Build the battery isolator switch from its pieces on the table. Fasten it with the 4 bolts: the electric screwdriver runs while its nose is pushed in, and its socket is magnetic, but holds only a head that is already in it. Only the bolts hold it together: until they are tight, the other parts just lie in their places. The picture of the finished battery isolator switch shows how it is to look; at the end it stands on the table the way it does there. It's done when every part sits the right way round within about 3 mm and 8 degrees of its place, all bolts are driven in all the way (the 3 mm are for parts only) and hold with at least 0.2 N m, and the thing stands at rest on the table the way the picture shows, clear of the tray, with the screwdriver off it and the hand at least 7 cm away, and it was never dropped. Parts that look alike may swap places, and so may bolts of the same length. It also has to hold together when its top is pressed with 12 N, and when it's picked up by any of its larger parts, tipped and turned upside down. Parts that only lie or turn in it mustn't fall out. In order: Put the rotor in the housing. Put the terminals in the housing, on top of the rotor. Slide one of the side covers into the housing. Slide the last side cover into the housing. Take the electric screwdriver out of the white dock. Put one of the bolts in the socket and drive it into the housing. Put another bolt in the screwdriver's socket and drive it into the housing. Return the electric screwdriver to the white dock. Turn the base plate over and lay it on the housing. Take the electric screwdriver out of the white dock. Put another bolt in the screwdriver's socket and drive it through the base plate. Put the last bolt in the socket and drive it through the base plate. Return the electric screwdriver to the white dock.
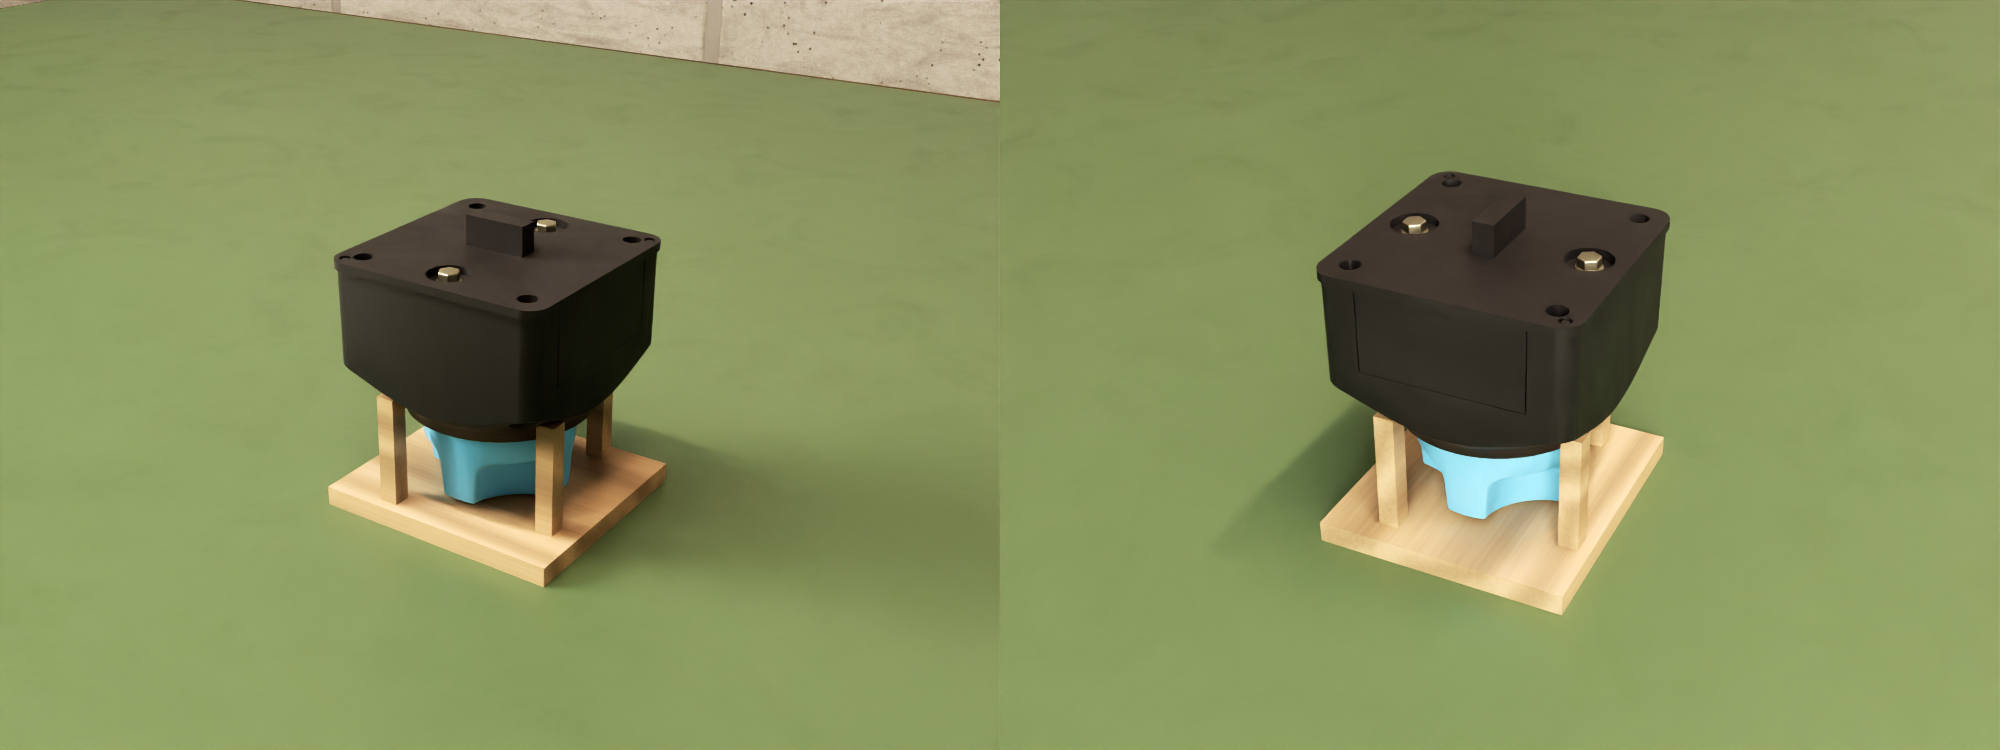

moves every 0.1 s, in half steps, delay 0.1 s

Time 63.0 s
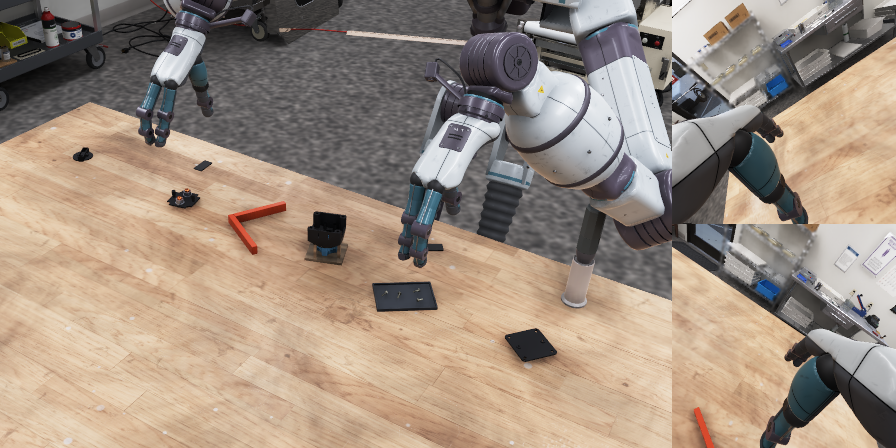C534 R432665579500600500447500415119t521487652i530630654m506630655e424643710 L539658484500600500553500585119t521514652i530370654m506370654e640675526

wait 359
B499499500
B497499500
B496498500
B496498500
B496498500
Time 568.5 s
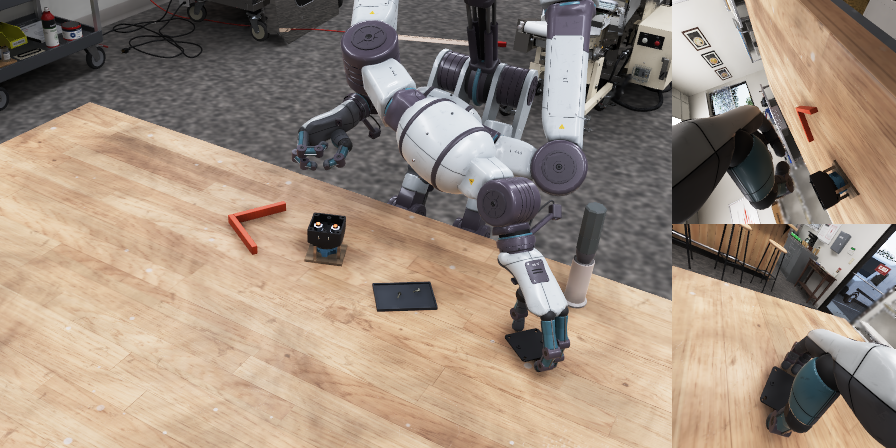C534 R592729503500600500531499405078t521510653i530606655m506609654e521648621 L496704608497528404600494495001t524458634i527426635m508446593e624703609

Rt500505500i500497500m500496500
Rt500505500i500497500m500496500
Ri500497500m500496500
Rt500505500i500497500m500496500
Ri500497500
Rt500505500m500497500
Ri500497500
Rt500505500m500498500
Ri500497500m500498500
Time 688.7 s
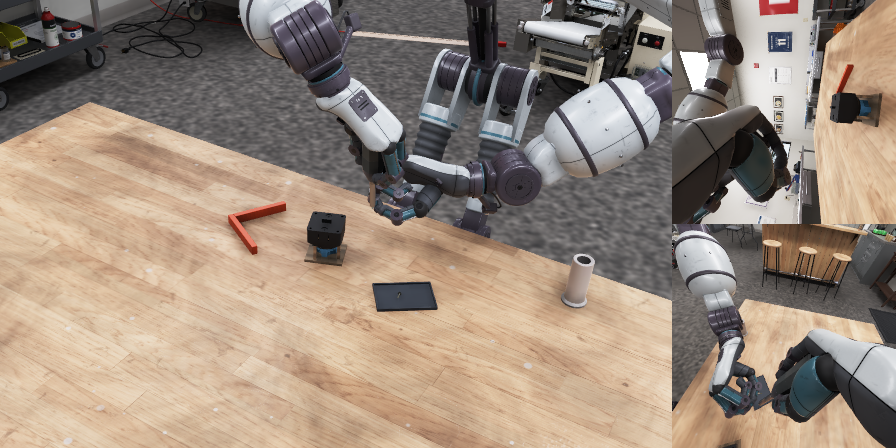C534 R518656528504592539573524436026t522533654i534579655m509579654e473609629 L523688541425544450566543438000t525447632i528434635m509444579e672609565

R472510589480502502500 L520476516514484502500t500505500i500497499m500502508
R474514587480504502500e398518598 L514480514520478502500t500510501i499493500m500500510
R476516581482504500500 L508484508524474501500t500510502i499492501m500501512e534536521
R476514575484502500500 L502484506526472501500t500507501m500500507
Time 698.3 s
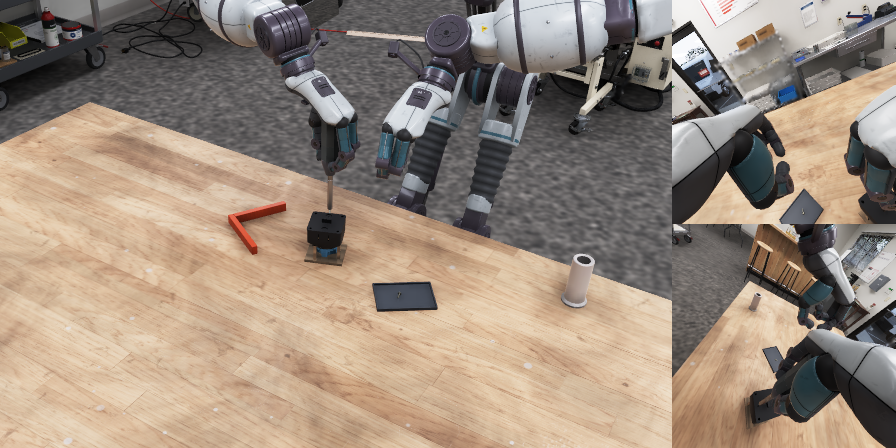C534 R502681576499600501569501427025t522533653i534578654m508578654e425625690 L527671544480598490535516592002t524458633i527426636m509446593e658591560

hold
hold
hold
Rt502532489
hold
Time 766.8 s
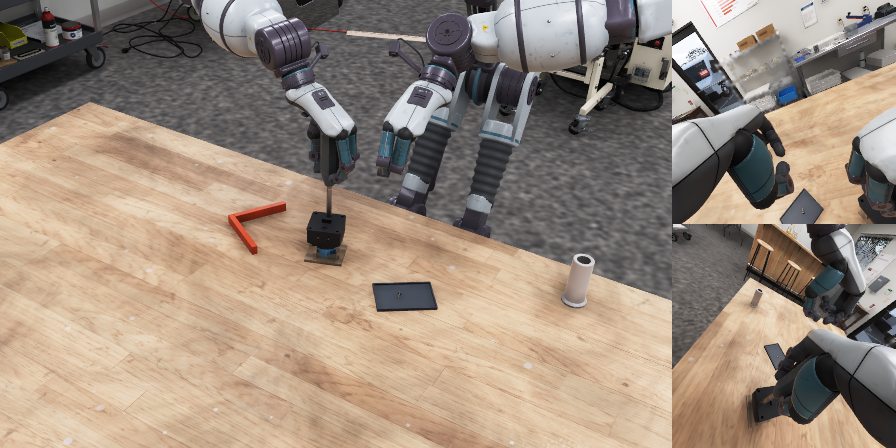C534 R502687576499600500569501427024t514534652i535576654m509580654e426629691 L527671544480597490535517592002t524458633i527426636m509446593e659592560

hold
hold
hold
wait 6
R496528502
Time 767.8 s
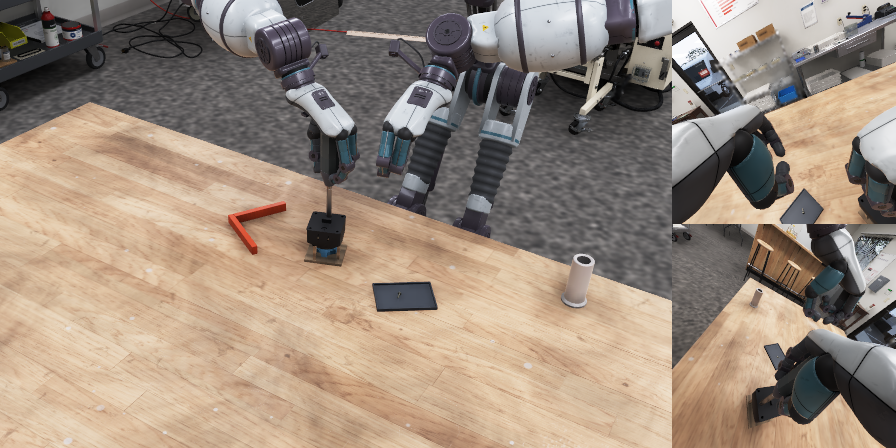C534 R502687576499600500569501427024t514534652i535576654m509580654e426629691 L527671544480597490535517592002t524458633i527426636m509446593e659592560

R496522502
R498514502
R498504500
R498498496506500500500e502488488
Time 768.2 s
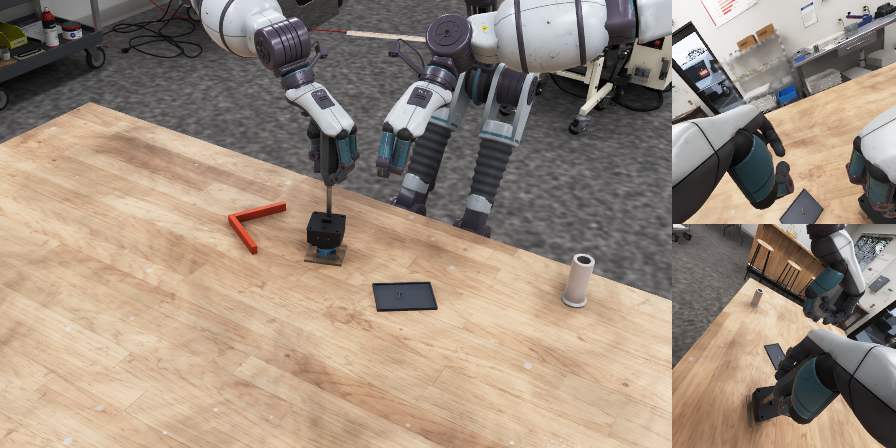C534 R502687576499600500569501427024t515534652i535577654m509580654e426629691 L527671544480598490535516592002t524458633i527426636m509446593e659592560

R496494490512500498500
R496498480520500498500
R493502470526500495500i496485495
R493504466528500495500
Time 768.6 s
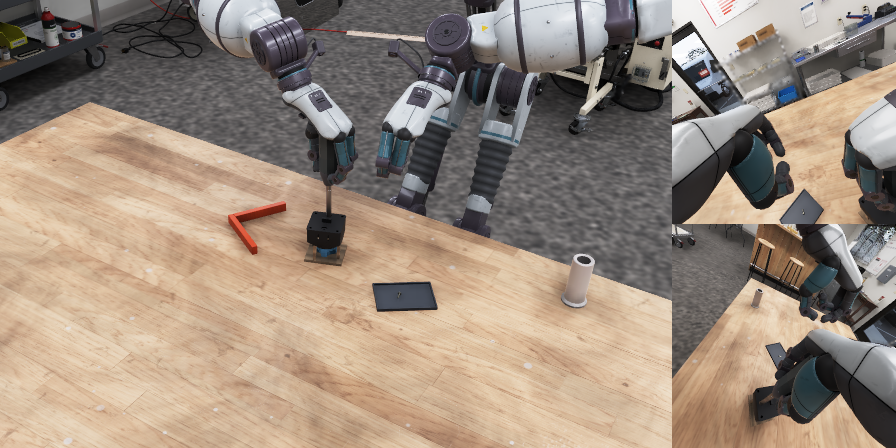C534 R501685574501600510569506428025t516534652i535577654m509581655e427627687 L527671544480598490535517592002t524458633i527426636m509446593e659592560

R491506468530500495500
R493508470530500495500
R493512468530502495500t507532490
R495510470526502497500
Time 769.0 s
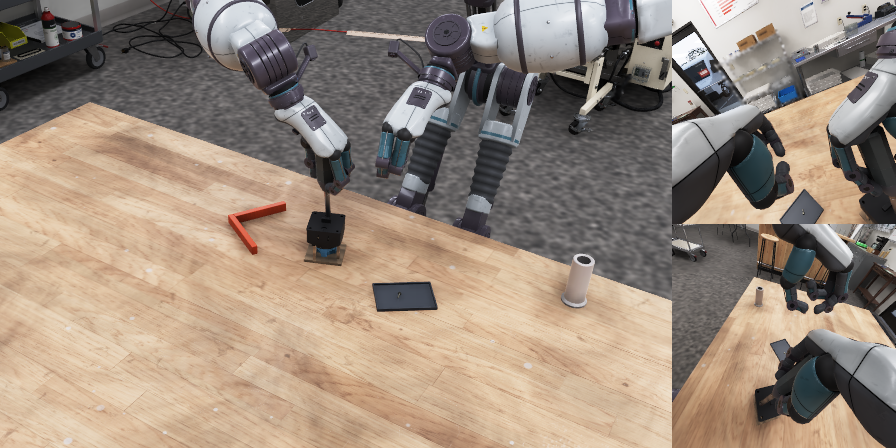C534 R500686568505595530569518430025t516534652i535578654m509580655e433626674 L527671544480598490535516592002t524458633i527426636m509446593e659592560

R496508478522500498500
R498498486514500498500
R500486494506500500500t506532489e508486484
R500478500
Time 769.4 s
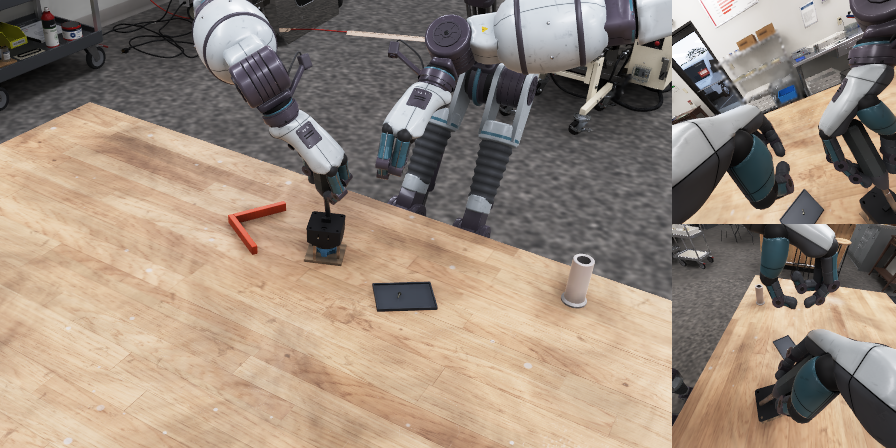C534 R499688565508590542570525433025t516534653i535578654m509580655e439627664 L527671544480598490535516592002t524458633i527426636m509446593e659592560

R500480502
R500488502
hold
R500498498
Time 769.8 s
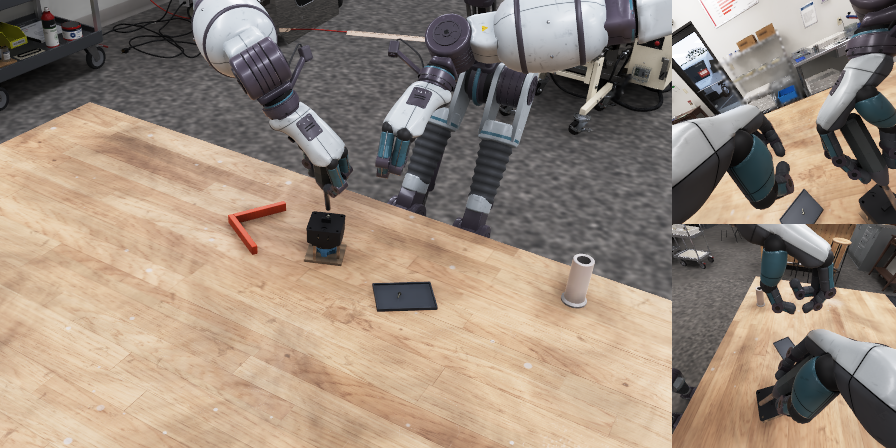C534 R499684565507590542570526433025t516534653i535578654m509580655e439624663 L527671544480598490535516592002t524458633i527426636m509446593e659592560

Rt506532489
hold
hold
Rt505532490
hold
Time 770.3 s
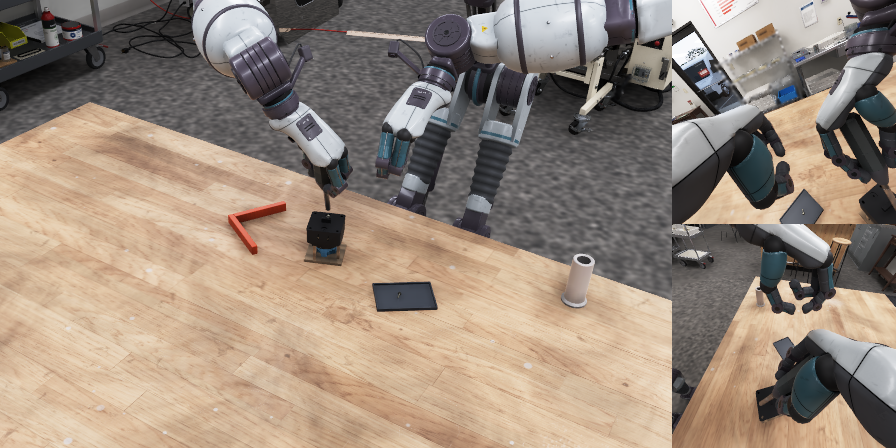C534 R499684565507590542570526433025t516534652i535578654m509580655e439624663 L527671544480598490535516592002t524458633i527426636m509446593e659592560

hold
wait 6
Ri497485495
Rt505531489
hold
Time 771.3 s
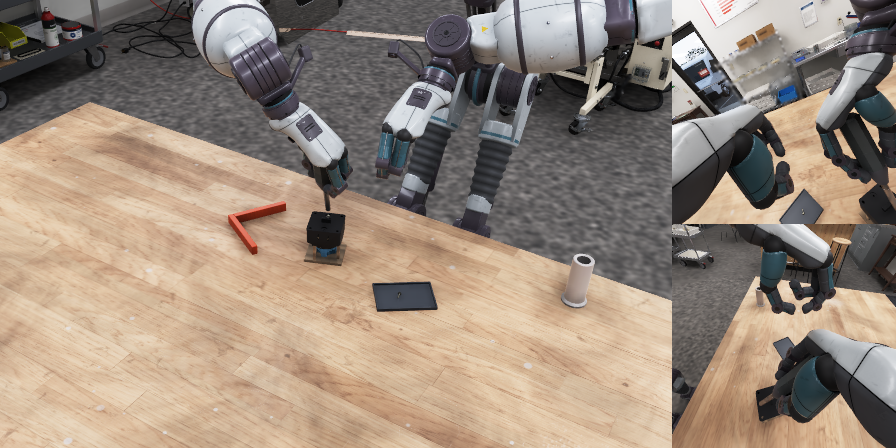C534 R499684564507590542570526433025t515534653i535578654m509581655e439624663 L527671544480598490535516592002t524458633i527426636m509446593e659592560

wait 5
Rm499483493
hold
hold
hold
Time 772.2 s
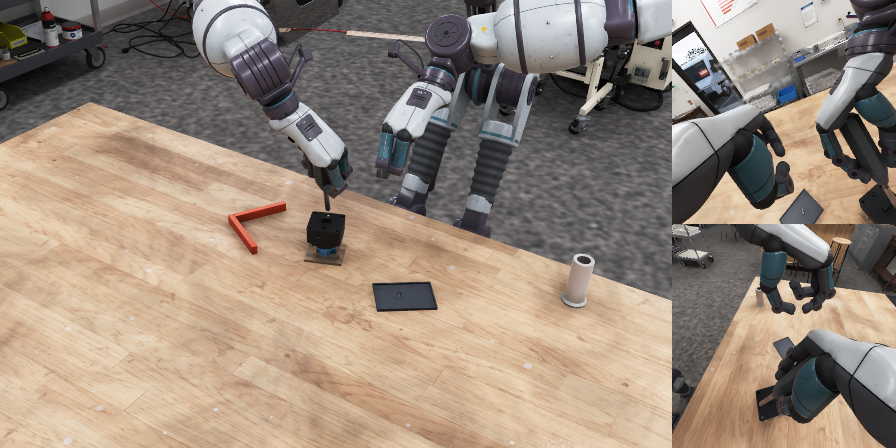C534 R499684564507590542570526433025t514535652i535577654m509581655e439624663 L527671544480598490535516592002t524458633i527426636m509446593e659592560

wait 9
Rt505531490
hold
hold
hold
hold
hold
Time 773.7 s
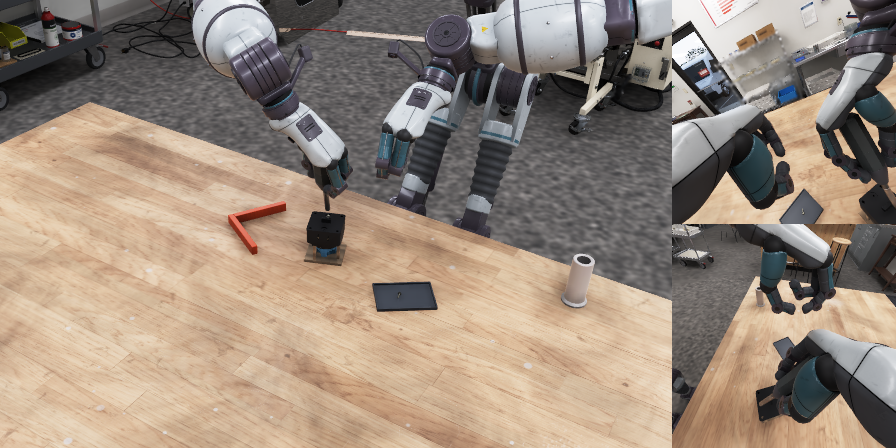C534 R499684564507590542570526433024t514535652i535577654m509581655e439624663 L527671544480598490535516592002t524458633i527426636m509446593e659592560

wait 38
Rm499482492
hold
hold
hold
hold
hold
hold
hold
hold
hold
hold
hold
hold
hold
hold
hold
hold
hold
hold
hold
hold
hold
hold
Rt506530490
hold
hold
hold
hold
hold
hold
hold
hold
hold
hold
hold
hold
hold
hold
Rt505530490
hold
hold
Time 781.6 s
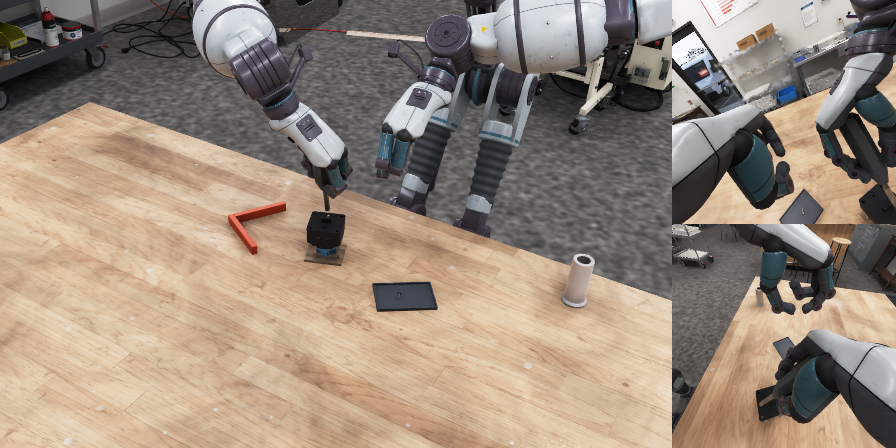C534 R499684564507590542570526433024t514535652i535577654m508581655e439624663 L527671544480598490535516592002t524458633i527426636m509446593e659592560

hold
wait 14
Rm500482492
hold
hold
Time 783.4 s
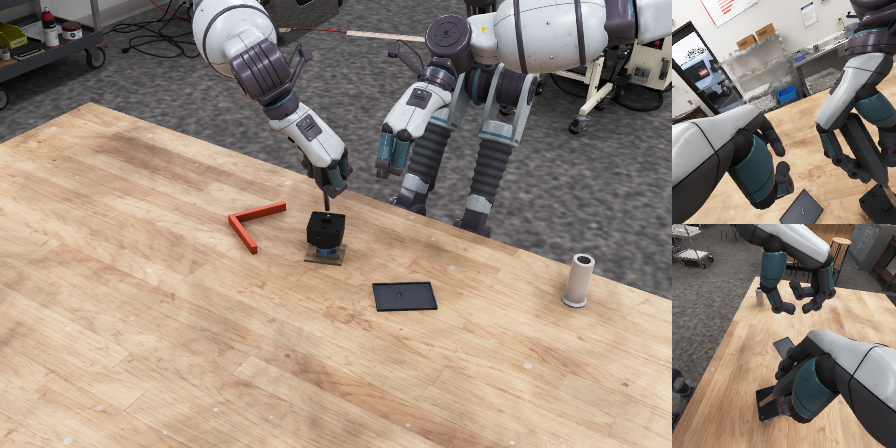C534 R499684564507590542570526433024t513535652i535577654m508581655e439624663 L527671544480598490535516592002t524458633i527426636m509446593e659592560

Rt506530490
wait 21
Rt507530490
hold
hold
hold
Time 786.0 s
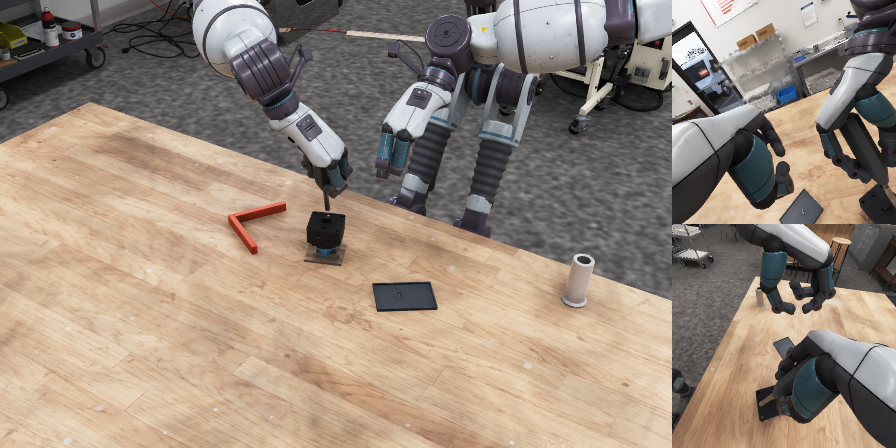C534 R499684564507590542570526433024t514534652i535577654m509581655e439624663 L527671544480598490535516592002t524458633i527426636m509446593e659592560

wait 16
Ri497485494
hold
hold
Ri496485495
hold
hold
hold
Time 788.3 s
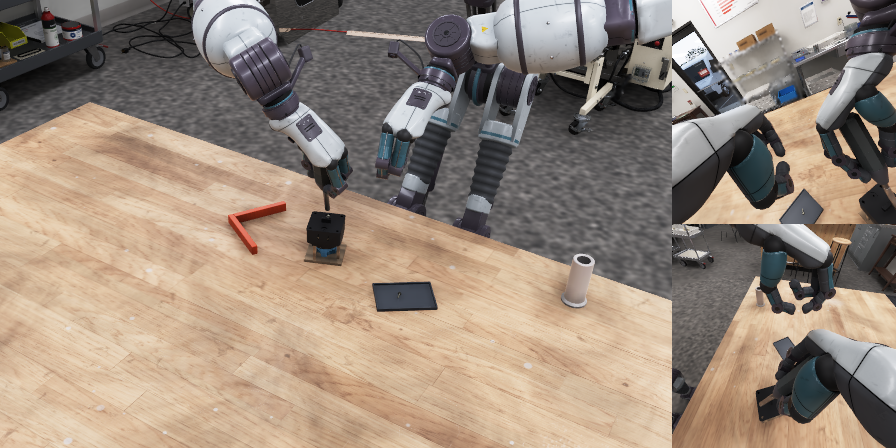C534 R499684564507590542570526433025t514534652i534577654m509581655e439624663 L527671544480598490535516592002t524458633i527426636m509446593e659592560

hold
hold
hold
Rt506530490
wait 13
R500496500
R500490500
R500480502
R502466508492504502500
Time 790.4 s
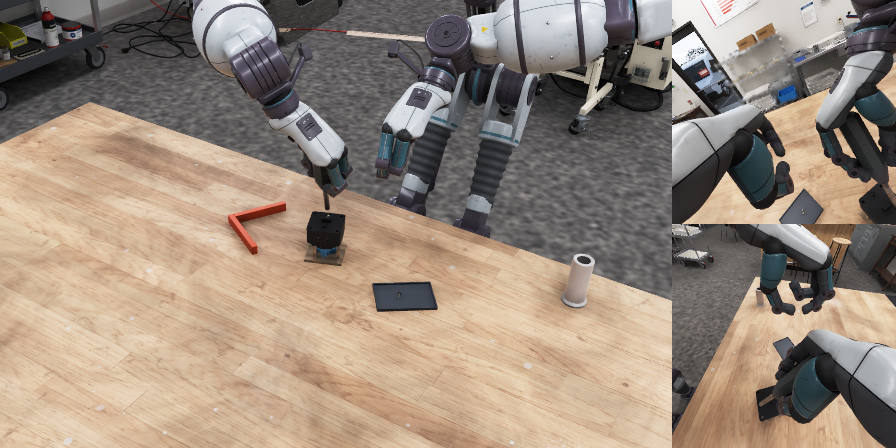C534 R499683565507590542570526433025t514534652i534577654m509581655e439624663 L527671544480598490535516592002t524458633i527426636m509446593e659592560

R502452516484508504500
R503440524474512507500e457466559
R503432530466516509500
R503426540456522513500
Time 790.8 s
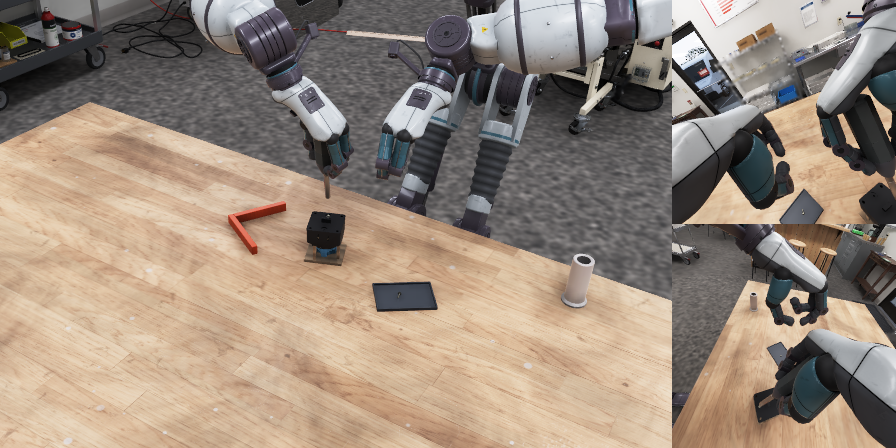C534 R499674567506595530564519426025t514534652i534577654m509581655e434620670 L527671544480598490535516592002t524458633i527426636m509446593e659592560

R505424546448526513500 L500502502500498498500
R507424550444528513500 L502506502500494498500
R507428550442528513500 L502514502502486500500e482500494
R509428546442526515500 L506526500504476500500
